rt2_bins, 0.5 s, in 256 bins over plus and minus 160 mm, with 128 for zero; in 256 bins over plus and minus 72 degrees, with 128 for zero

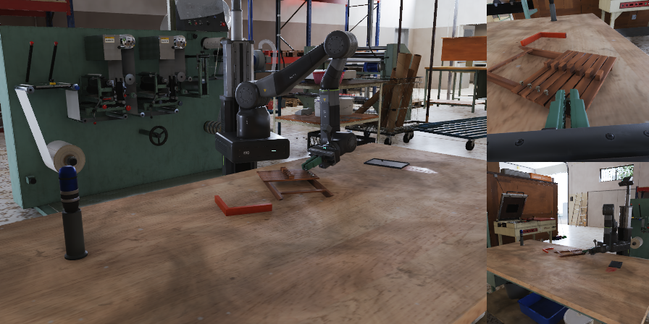R 491 52 39, 39 -88 -26, -91 -40 1, 6. Base. Camera 1902 -624 420, -93 29 -23, 30 95 -1

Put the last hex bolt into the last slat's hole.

0 128 129 130 128 128 128 206 128 128 128
